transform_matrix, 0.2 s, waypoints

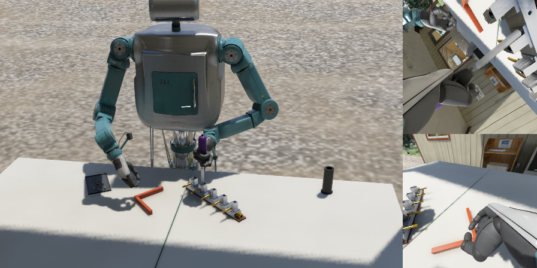R 434 -92 836, -30 55 -78, 95 19 -24, 2, tips 18 35 106, 18 60 108, 6 44 74. L 412 197 936, 81 59 -4, -59 80 -10, 0, tips 35 -64 103, 20 -37 68, 5 -37 66. Base. Camera 2022 437 1841, -89 -15 -43, -16 99 -2
right matrix: -0.015 0.953 -0.304 0.434 0.812 0.189 0.552 -0.092 0.584 -0.238 -0.776 0.836; gripper: 0.002; thumb: 0.018 0.035 0.106; index: 0.018 0.060 0.108; middle: 0.006 0.044 0.074
left matrix: 0.031 -0.589 0.808 0.412 -0.102 0.802 0.589 0.197 -0.994 -0.101 -0.035 0.936; gripper: 0.000; thumb: 0.035 -0.064 0.103; index: 0.020 -0.037 0.068; middle: 0.005 -0.037 0.066
base: 0.000 0.000 0.000

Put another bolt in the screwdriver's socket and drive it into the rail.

right matrix: 0.170 0.939 -0.298 0.421 0.856 0.010 0.517 -0.119 0.489 -0.343 -0.802 0.831; gripper: 0.001; thumb: 0.018 0.035 0.107; index: 0.018 0.059 0.108
left matrix: 0.032 -0.588 0.808 0.411 -0.093 0.804 0.588 0.197 -0.995 -0.094 -0.029 0.932; thumb: 0.034 -0.066 0.102; index: 0.021 -0.045 0.057; middle: 0.006 -0.047 0.057
